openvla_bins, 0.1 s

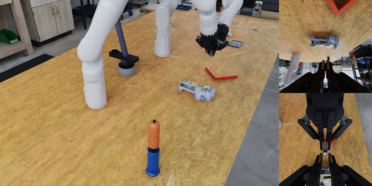R 349 -213 1193, 28 49 83, 84 29 -46, 16. L 374 -213 1241, -42 89 -19, 84 30 -45, 3. Camera 692, -1 -83 -56

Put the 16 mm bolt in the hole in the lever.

129 129 130 128 128 128 48 128 128 128 128 128 128 1
